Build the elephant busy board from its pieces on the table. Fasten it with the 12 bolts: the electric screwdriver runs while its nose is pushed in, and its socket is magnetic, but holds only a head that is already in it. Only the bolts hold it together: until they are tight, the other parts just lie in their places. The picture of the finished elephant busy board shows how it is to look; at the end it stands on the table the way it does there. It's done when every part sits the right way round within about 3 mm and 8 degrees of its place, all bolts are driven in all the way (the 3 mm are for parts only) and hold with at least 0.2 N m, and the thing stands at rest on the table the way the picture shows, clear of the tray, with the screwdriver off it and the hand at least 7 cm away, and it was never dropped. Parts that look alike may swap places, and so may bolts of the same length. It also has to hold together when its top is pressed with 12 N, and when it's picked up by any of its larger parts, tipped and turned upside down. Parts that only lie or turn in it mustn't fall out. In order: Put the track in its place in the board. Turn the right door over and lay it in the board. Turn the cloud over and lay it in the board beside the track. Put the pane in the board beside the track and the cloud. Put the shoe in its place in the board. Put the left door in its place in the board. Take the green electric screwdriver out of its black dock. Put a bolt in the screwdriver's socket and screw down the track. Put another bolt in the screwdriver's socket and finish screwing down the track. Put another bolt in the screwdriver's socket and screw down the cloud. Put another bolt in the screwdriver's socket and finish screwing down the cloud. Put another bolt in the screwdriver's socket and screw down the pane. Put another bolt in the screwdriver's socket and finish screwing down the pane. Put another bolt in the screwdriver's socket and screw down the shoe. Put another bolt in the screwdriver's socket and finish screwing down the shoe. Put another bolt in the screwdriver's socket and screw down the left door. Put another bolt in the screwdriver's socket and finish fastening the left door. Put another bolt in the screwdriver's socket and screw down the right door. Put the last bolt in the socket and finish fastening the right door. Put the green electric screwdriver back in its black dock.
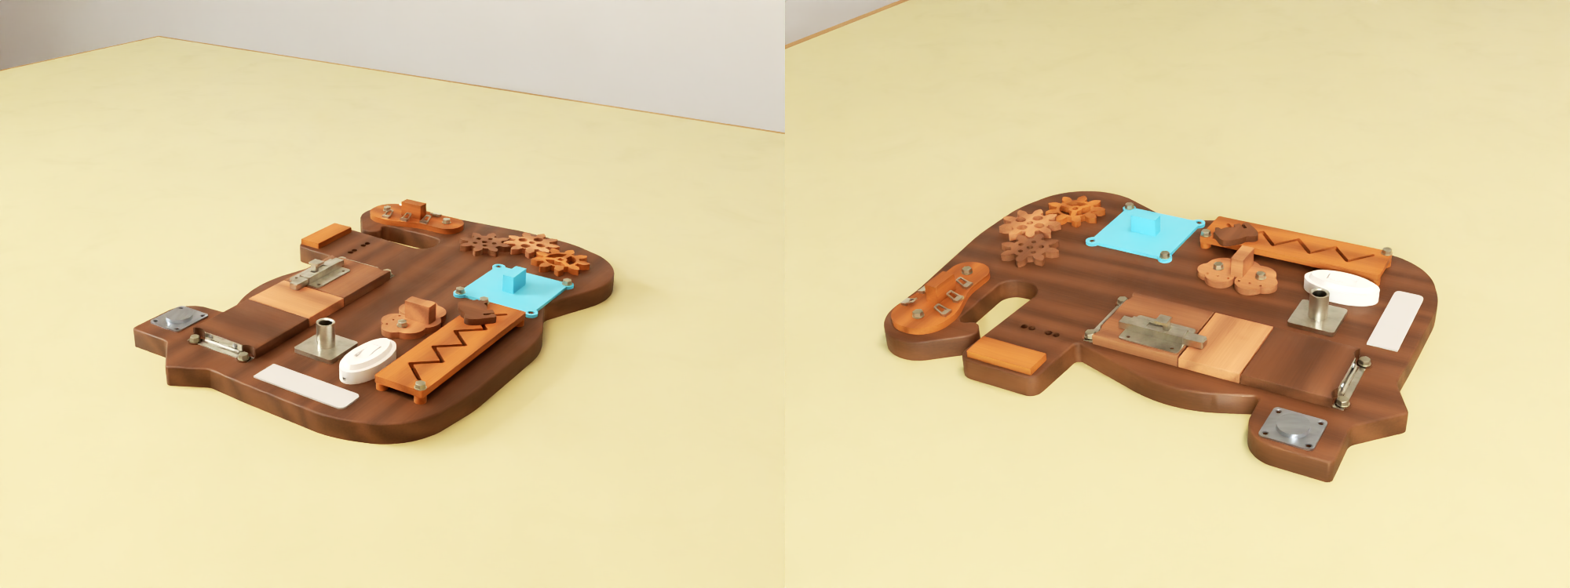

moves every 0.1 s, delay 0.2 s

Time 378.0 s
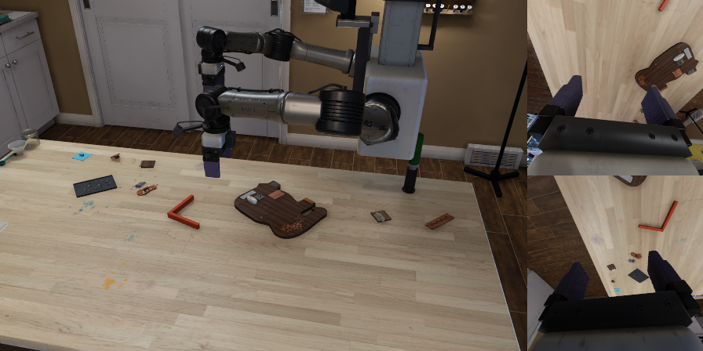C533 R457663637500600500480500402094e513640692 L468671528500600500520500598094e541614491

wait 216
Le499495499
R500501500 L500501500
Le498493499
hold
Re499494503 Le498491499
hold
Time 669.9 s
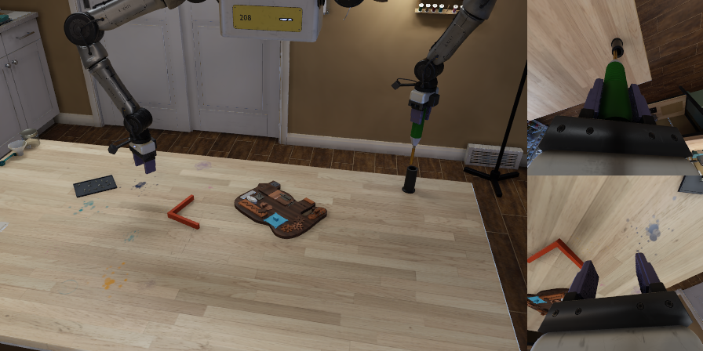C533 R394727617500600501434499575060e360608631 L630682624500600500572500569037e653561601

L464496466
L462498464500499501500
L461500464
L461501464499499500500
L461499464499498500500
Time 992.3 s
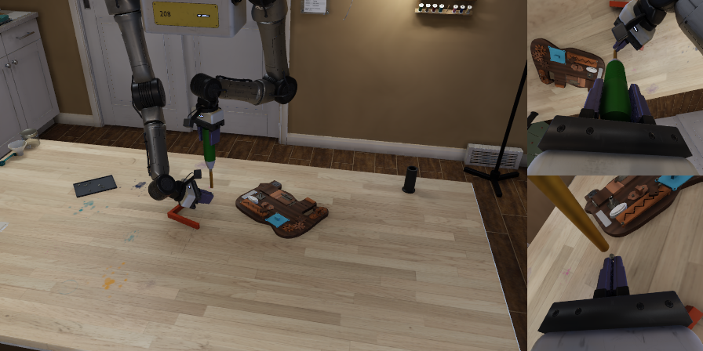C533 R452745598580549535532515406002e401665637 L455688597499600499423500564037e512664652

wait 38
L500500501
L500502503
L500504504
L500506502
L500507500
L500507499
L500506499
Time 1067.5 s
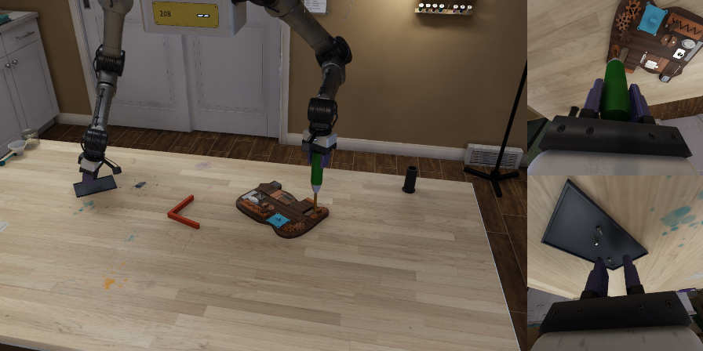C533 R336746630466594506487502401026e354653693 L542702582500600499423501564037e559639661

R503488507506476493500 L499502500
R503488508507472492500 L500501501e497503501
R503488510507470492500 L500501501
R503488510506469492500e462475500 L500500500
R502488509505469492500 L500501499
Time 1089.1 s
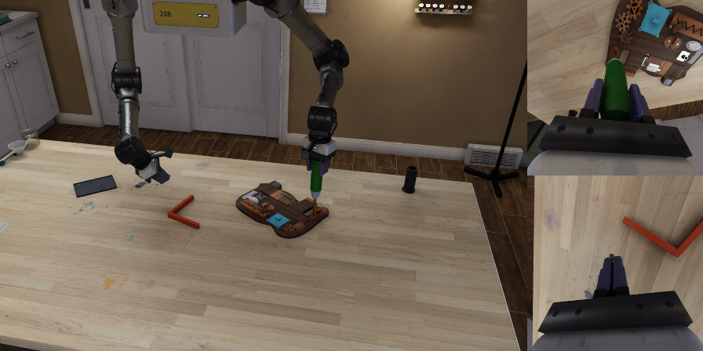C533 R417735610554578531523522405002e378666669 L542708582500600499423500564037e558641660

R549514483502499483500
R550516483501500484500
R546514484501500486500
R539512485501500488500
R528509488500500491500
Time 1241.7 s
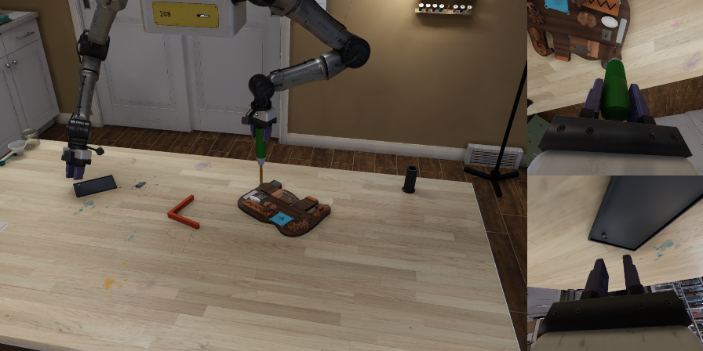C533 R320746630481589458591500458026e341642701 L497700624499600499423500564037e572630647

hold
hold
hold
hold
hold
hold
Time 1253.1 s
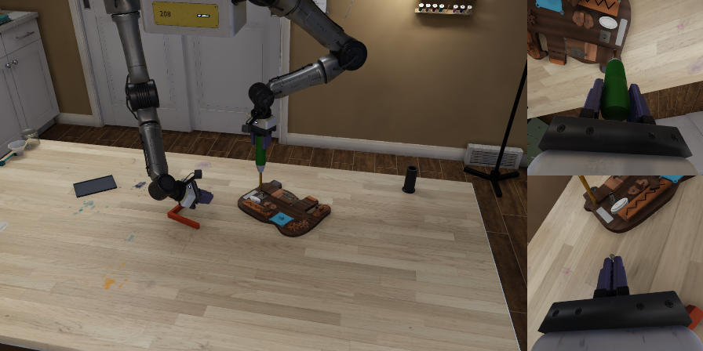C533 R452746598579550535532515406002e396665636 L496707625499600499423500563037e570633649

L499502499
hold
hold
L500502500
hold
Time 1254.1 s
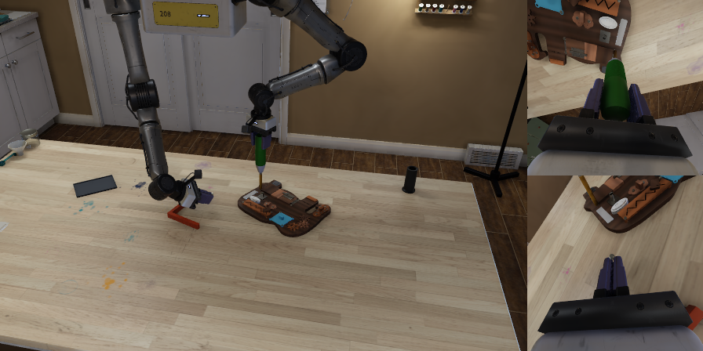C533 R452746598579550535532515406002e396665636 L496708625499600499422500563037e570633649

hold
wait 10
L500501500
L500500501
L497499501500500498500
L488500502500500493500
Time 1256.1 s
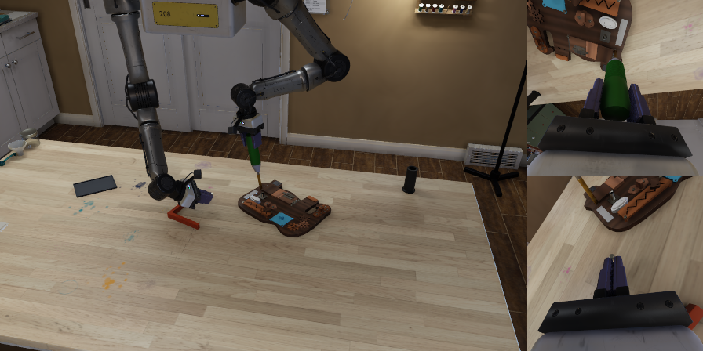C533 R452746598579550535532515406002e396665637 L487708626521598497425518563037e553647654

L476508503500500485500
L480506502500500487500
L489500500
L496494500
L500490499501499500500
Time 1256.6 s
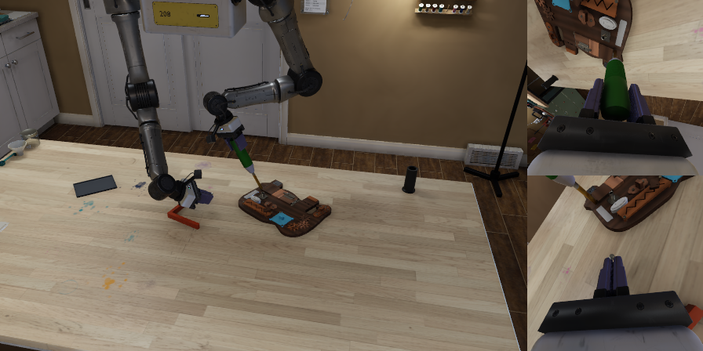C533 R452746598579550535532515406002e396665636 L476711626543590496431536563037e534658654

L499488498
L496483496500500501500
L494477492500500504500
L489474484500500507500e494502502
L483473475500500511500e488504503
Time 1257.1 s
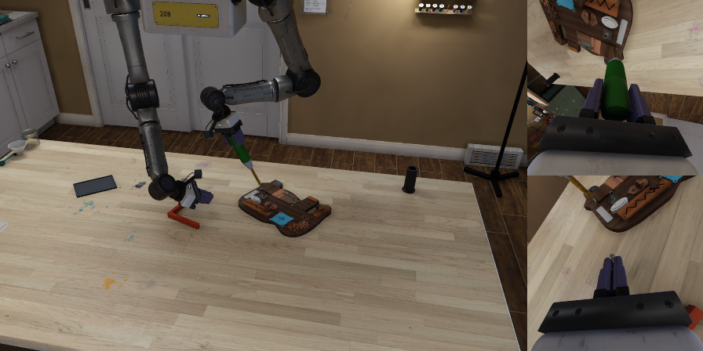C533 R452746598579550535532515406002e396665636 L475703625540592497430533563037e533658654

L477473468501500515500
L474474462501500517500
L474476460500500518500
L475480463500500516500
L479486470500500513500
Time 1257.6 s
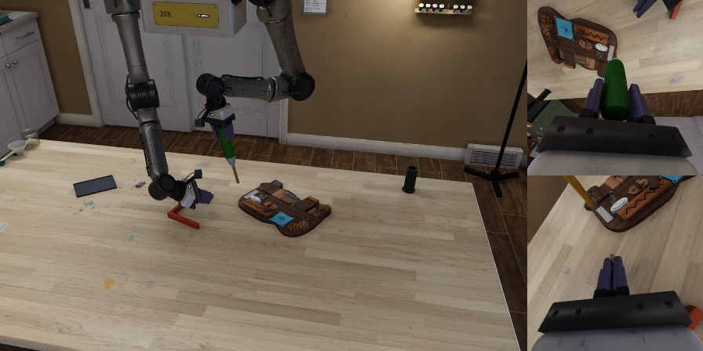C533 R452746598579550535532515406002e396665637 L464690608514599499423511563037e526662649

L481492478500500509500
L486498487500500505500
L490500494
hold
hold
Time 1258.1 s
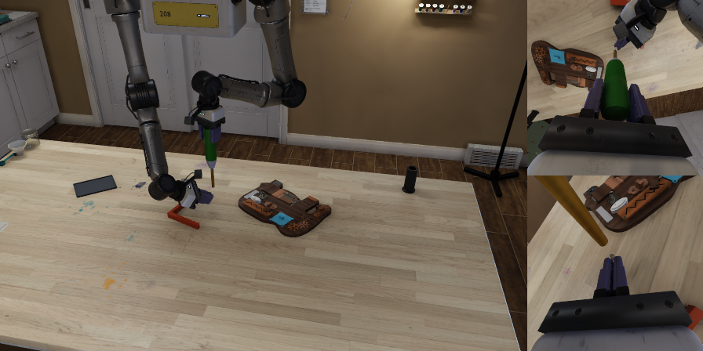C533 R452746598579550535532515406002e396665637 L455687597499600499423500563037e519664643

L500499500
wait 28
L500499500
L500503503
L500507505
L501509504
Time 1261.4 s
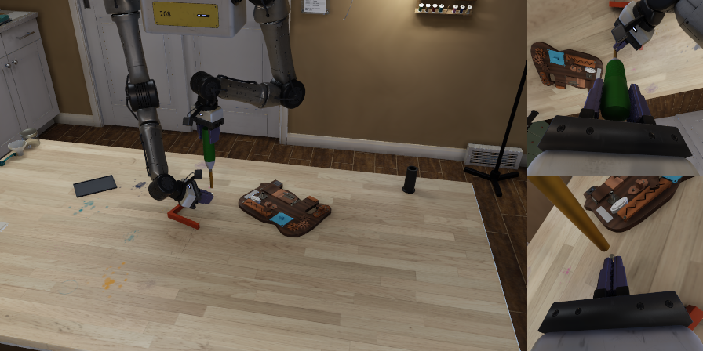C533 R452746598579550535532515406002e396665636 L454687597499600499423500563037e519664643

L501508500
L501506499
L500504499
R500499500 L500503499
L499502499
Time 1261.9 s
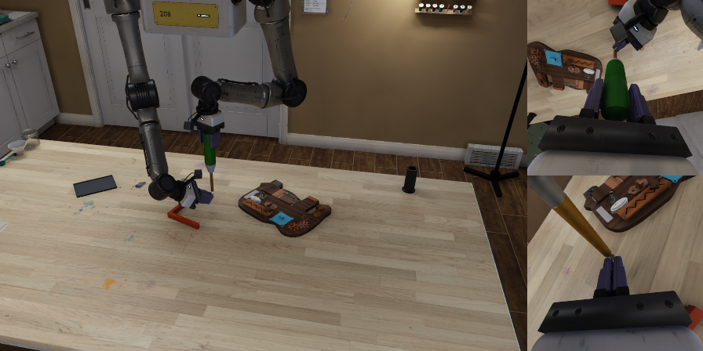C533 R452746598579550535532515406002e396665636 L455692598499600499423500563037e520664645

L499502499
L499501499
L500501498
L500500498
L500500498
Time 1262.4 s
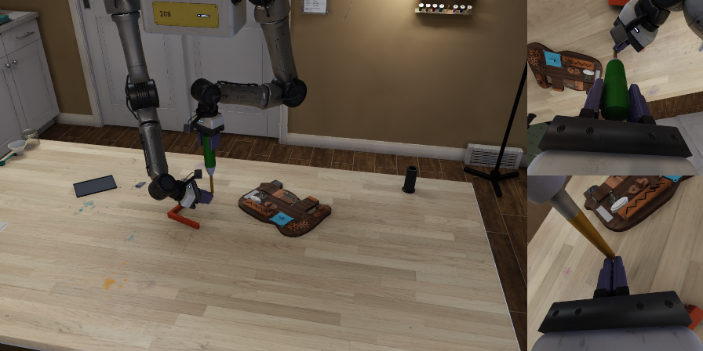C533 R452746598579550535532515406002e396665637 L454693598500600499423500563037e520664644

L499501498499504501500
L499501498499519501500
L499500498499535501500
L499500497499542501500
L499500498499543501500
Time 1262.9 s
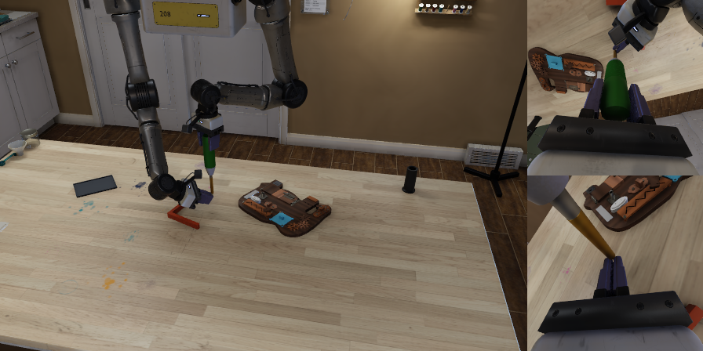C533 R452746598579550534531515406002e396665637 L454693597500600500435500576037e524664637

L499500499499543501500
L499500500499543502500
L499500500499543502500
R500499500 L499500500499543501500
L499500500499543501500
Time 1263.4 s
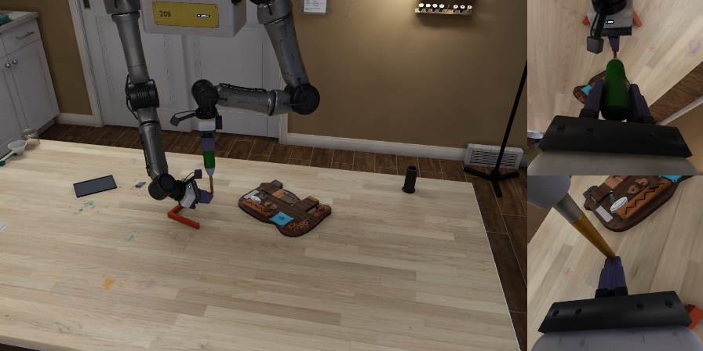C533 R452746598579550534531515406000e396665637 L454693597500600501508499600037e532661618

L499501499500539501500
L499502499500524501500
L500500499
hold
L499501500
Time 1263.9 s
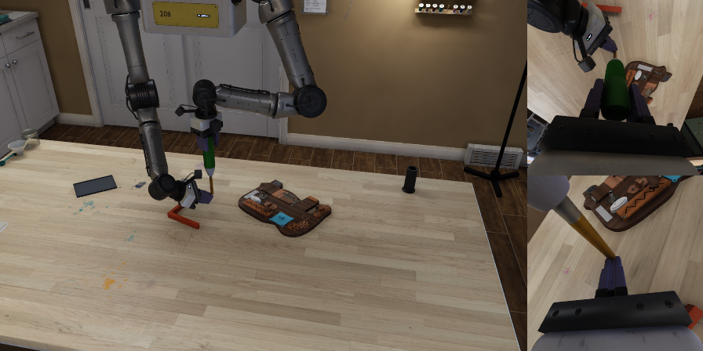C533 R452746598579550535532515406000e396665637 L453694597500600502564499577037e534658606

L499500500
hold
hold
hold
hold
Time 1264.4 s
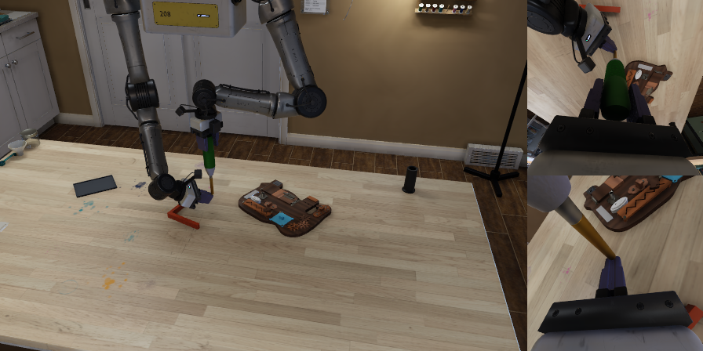C533 R452746598579550535532515406000e396665637 L454694597500600501563499577037e534658606

hold
hold
hold
hold
hold
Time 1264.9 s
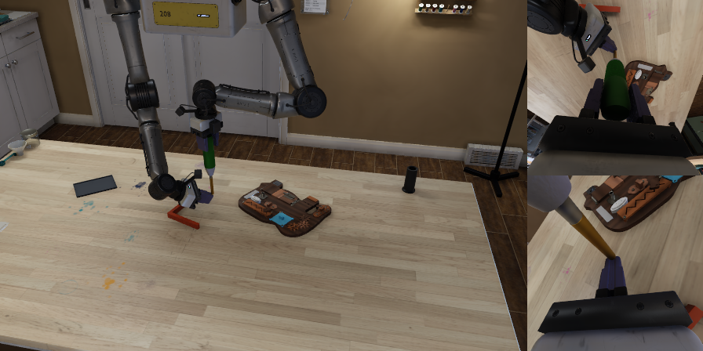C533 R452746598579550535532515406000e396665637 L454694597500600501563499577037e534658607

R501499499500500499500
hold
hold
hold
hold
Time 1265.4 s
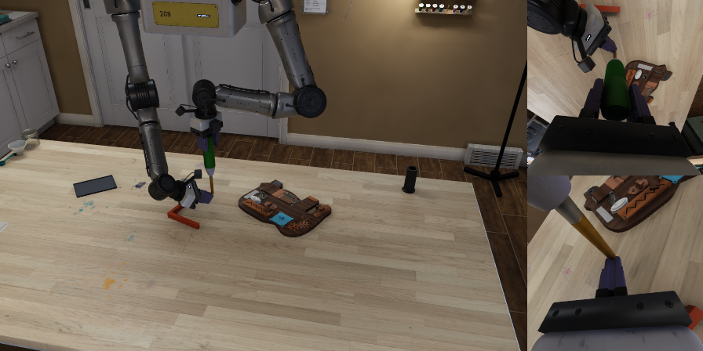C533 R452746598580550535532514406000e396665636 L454694597500600501563499577037e534658606

hold
hold
hold
hold
hold
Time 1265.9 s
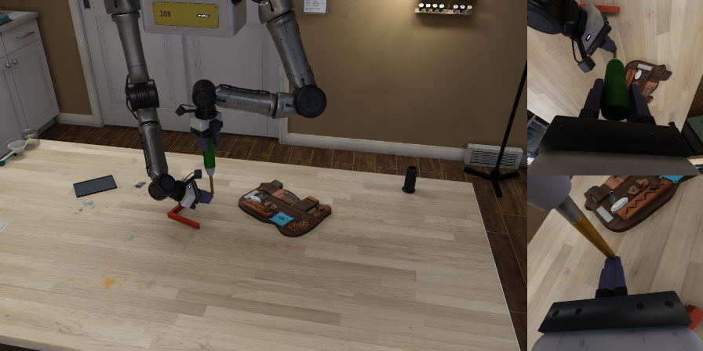C533 R452746598580550535532514406000e396665636 L454694597500600501563499577037e534658607

hold
R500500500500500500514
R501500499500500500510
hold
hold
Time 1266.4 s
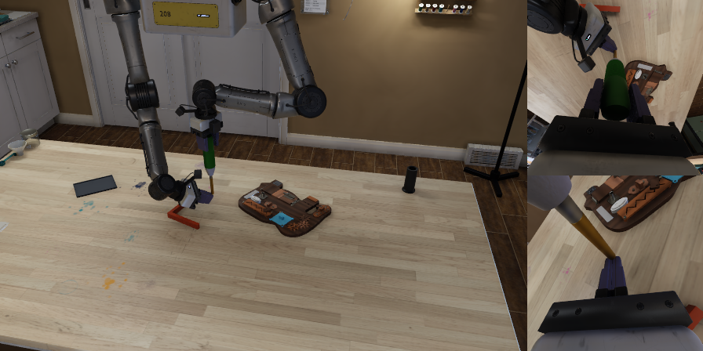C533 R452746598579550535532514406000e396665636 L454694597500600501563499577037e534658606

R500499500
hold
hold
hold
hold
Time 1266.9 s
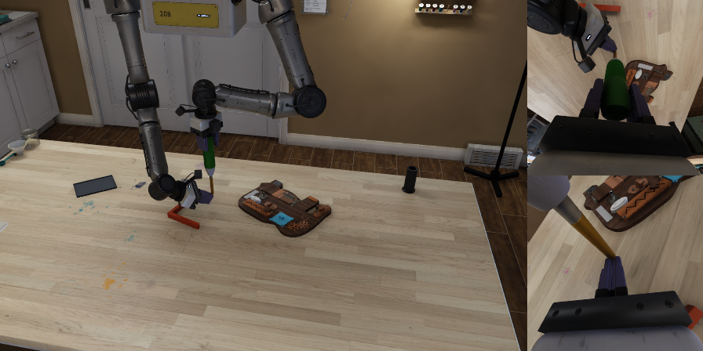C533 R452746598579550535532515406004e396665636 L453694597500600501563499577037e534658606

hold
L500498500
L500495500
L500492499
L500490499
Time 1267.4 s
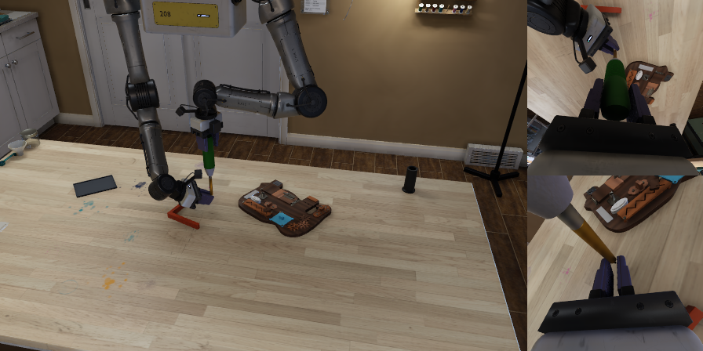C533 R452746598580550535532515406010e396665636 L453694597499600501563500577037e535658607

L500489500
L500489501
L500492500
R500500500 L500495499
hold
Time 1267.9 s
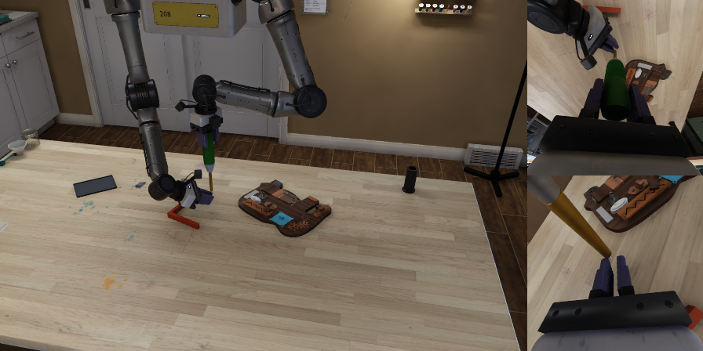C533 R452746598580550535532515406010e396665636 L453689597499600501563500577037e534658606

hold
hold
hold
hold
hold
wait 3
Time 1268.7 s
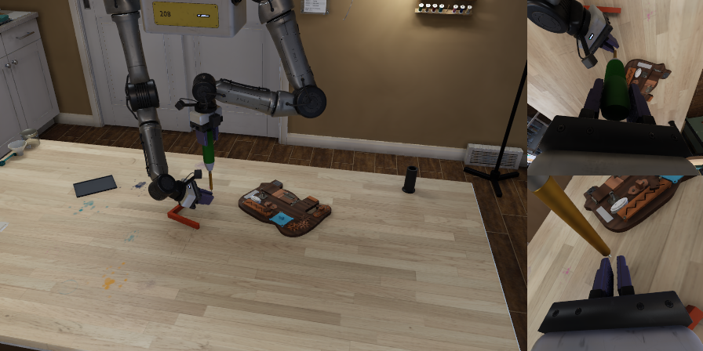C533 R452746598580550535532515406010e396665636 L453689597499600501563500577037e534658606

hold
hold
hold
hold
hold
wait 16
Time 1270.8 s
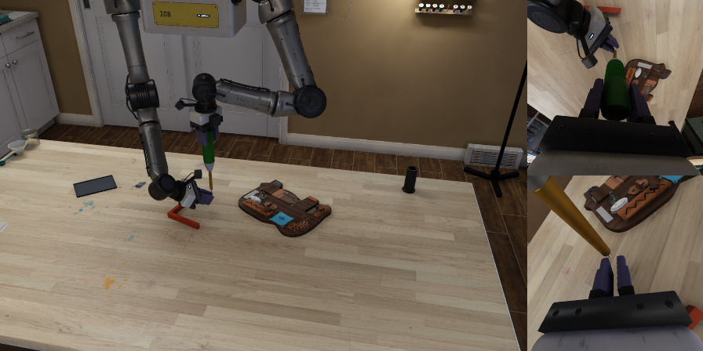C533 R452746598580550535532515406010e396665636 L453689597499600501563500577037e534658606

hold
hold
hold
hold
hold
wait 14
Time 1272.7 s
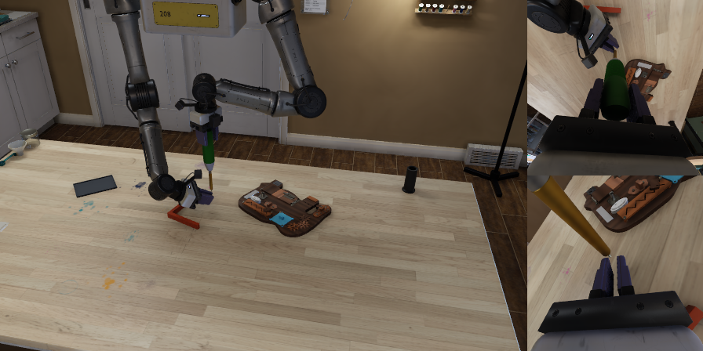C533 R452746598580550535532515406010e396665636 L453689597499600501563500577037e534658606

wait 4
R499499500 L502499501
R497498499 L506499504
R493495498 L512500509
R489489495 L521502515
R484483493 L529504520
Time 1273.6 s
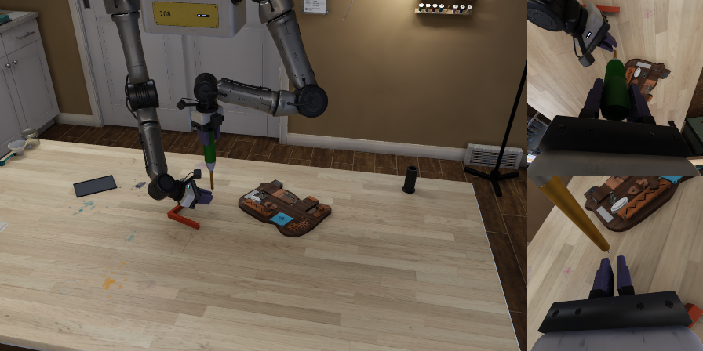C533 R451745598580550535532515406010e395666637 L456689599499600501563500577037e537657607

R481477491 L536506526
R477473489 L540507528
R476468488 L542507528
R477467489 L542505527
R479469490 L542503528
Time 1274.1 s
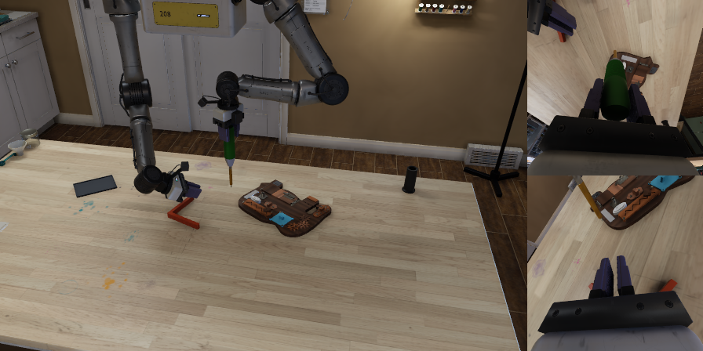C533 R440732593579550535532515406010e387667644 L474692612499600501563500577037e557647616

R483474493 L542503528
R488481496 L541504529
R493488497 L539506527
L533508522501500500500
R499499499 L524509514
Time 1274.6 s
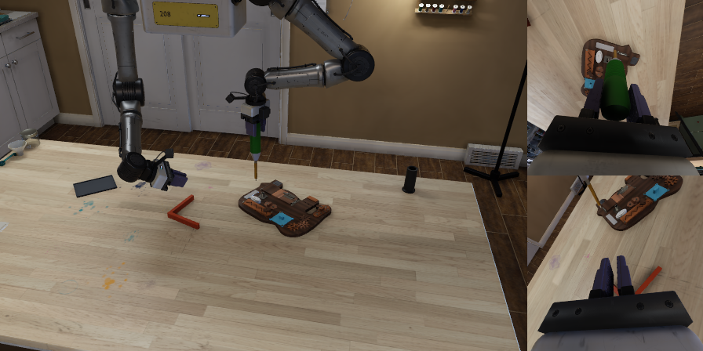C533 R432720589579550535532515406010e382667648 L496695627499600501563501577037e576628623

L513507508
L505504505
L501502503
hold
hold
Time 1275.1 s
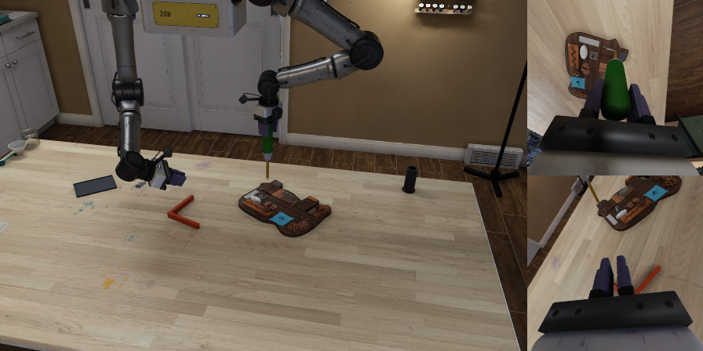C533 R432720589580550535532515406010e381667647 L502699632498600501563500577037e579623624

hold
hold
hold
hold
hold
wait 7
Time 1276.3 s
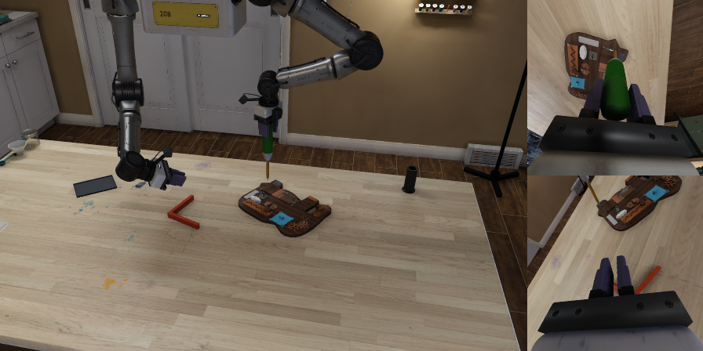C533 R432720589580550535532515406010e381667647 L502699632499600501563500577037e579623624

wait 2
L501499500
L503502499
L504505498
L503506498
L501506500
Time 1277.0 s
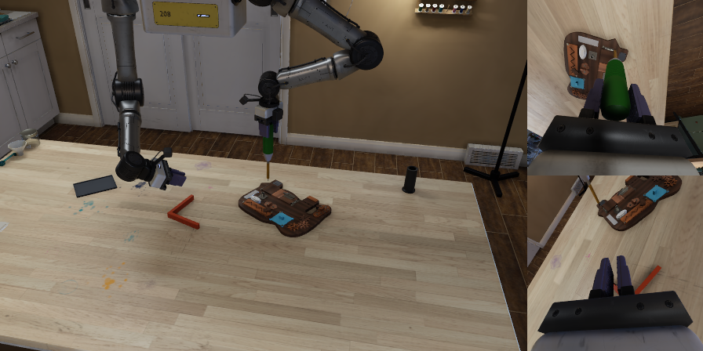C533 R432720589580550535532515406010e381667647 L503700631498600501563500577037e579622624

L500505501
L501504501
L501502500
L500501499
L500501500
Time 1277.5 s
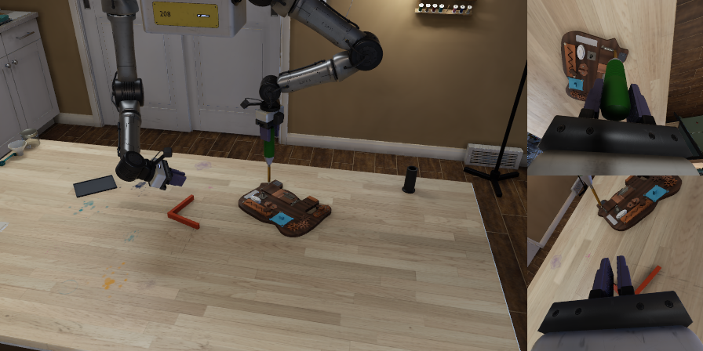C533 R432720589580550535532515406010e381667647 L504704631499600501563500577037e579623624

L500501500
L500501500
L500502499
hold
L500499500
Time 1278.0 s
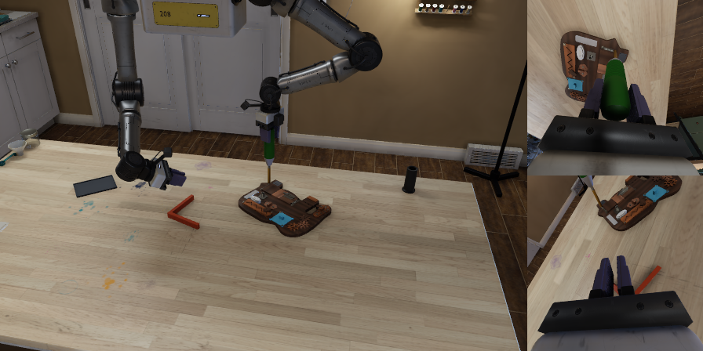C533 R432720589580550535532515406010e381667647 L504705631498600501563500577037e579624624

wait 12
L500499500
L500500500
L499501501
L497500500
L499499500
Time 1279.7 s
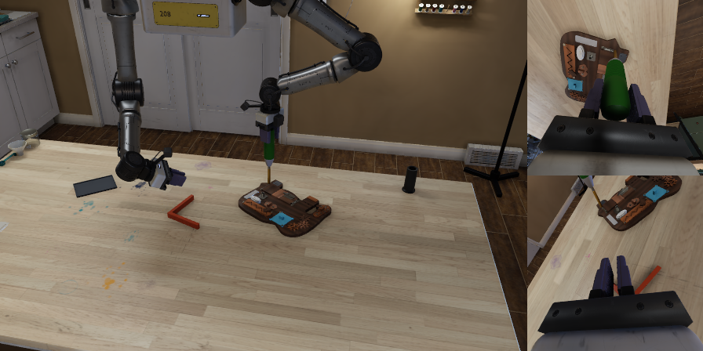C533 R432720589580550535532515406010e381667647 L504705631499600501563500577037e578624624

L503499499
L503499499500500501500
L500500499
L498499500
L501499502499500500500
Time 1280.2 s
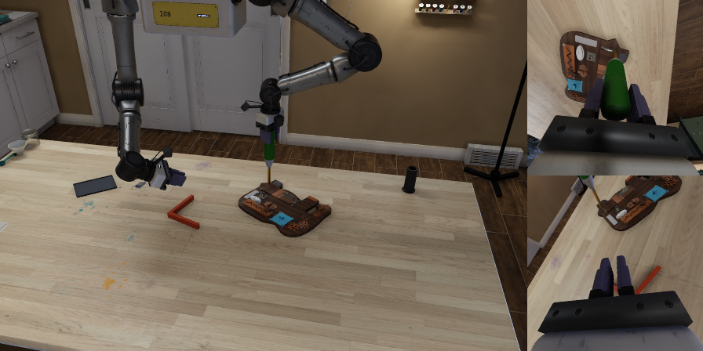C533 R432720589580550535532515406010e381667647 L504706631498600501563500577037e578624624

L502499501
L502500498
L500500498
L499499502
L499500503
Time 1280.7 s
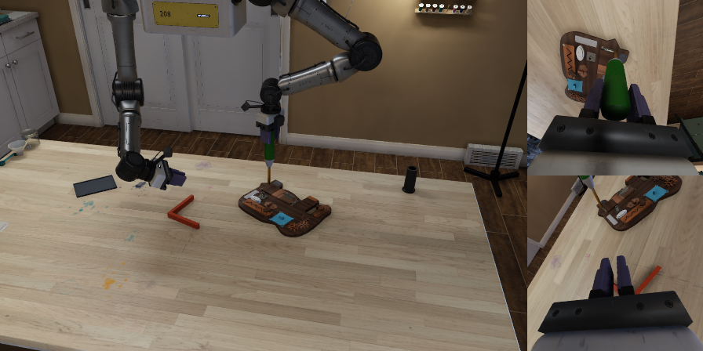C533 R432720589580550535532515406010e381667647 L504706631498600501563500577037e579624624

hold
L500501499
L500503499
hold
L500503500
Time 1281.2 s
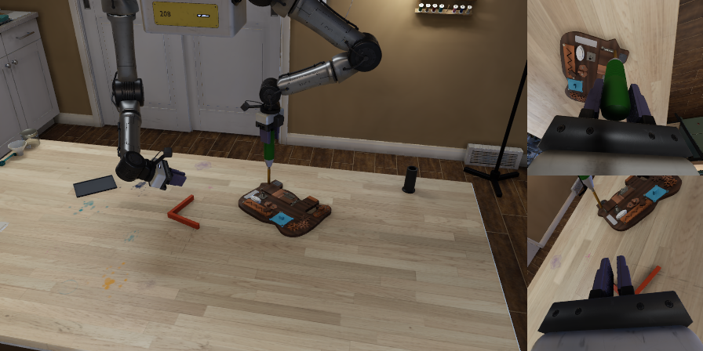C533 R432720589580550535532515406010e381667647 L504706632498600501563501577037e578624625

L500503499
hold
hold
L500502500
hold
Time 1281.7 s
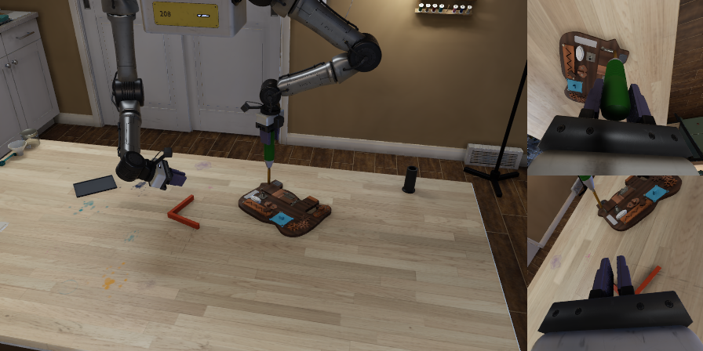C533 R432720589580550535532515406010e381667647 L504707631498600501563500577037e578625625

hold
L500503500
hold
hold
L500502499
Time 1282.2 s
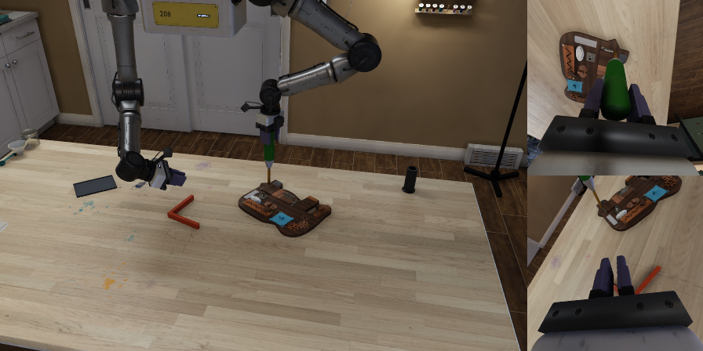C533 R432720589580550535532515406010e381667647 L504707631498600501563500577037e578625625

hold
hold
L500503500
hold
hold
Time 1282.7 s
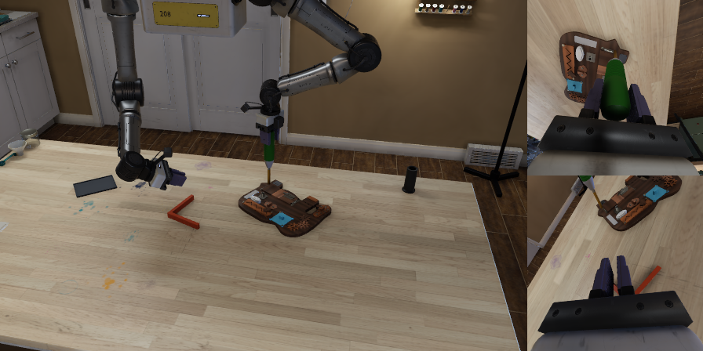C533 R432720589580550535532515406010e381667647 L504707631498600501563500577037e578625625

L500503499
hold
L500503499
L500503500
hold
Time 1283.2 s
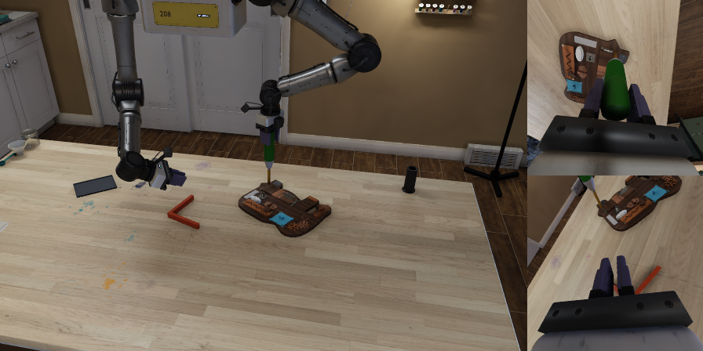C533 R432720589580550535532515406010e381667647 L504707631498600501563500577037e578625625

hold
hold
hold
hold
hold
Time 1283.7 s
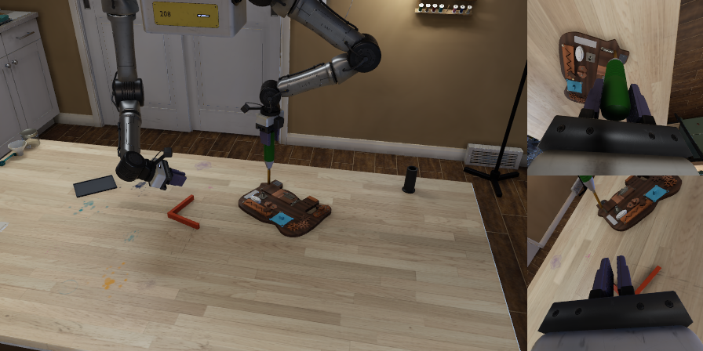C533 R432720589580550535532515406010e381667647 L504707631498600501563500577037e578625625

hold
hold
hold
hold
hold
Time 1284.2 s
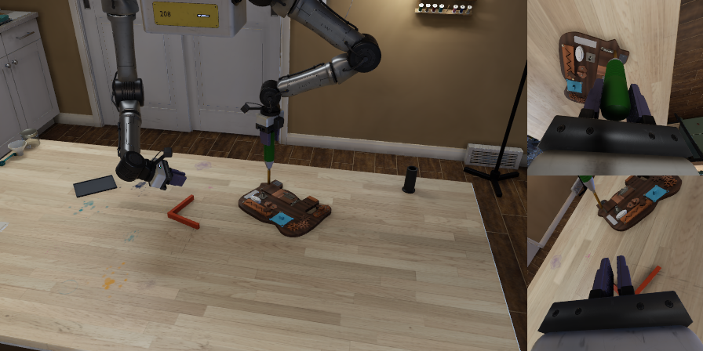C533 R432720589580550535532515406010e381667647 L504707631498600501563500577037e578625625

hold
hold
hold
hold
hold
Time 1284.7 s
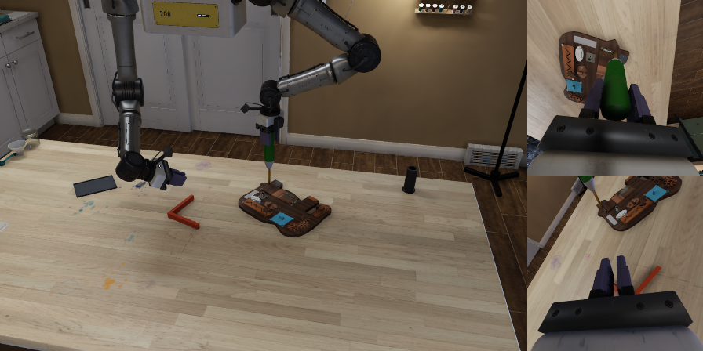C533 R432720589580550535532515406010e381667647 L504708631498600501563500577037e578625625

hold
hold
hold
hold
hold
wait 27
